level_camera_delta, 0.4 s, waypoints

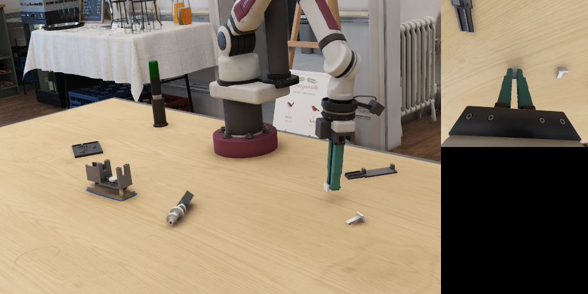R 187 467 1175, -11 99 1, 19 3 -98, 9. Camera 505, -3 30 95, 100 9 0

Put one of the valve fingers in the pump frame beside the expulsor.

R465487470513512449491
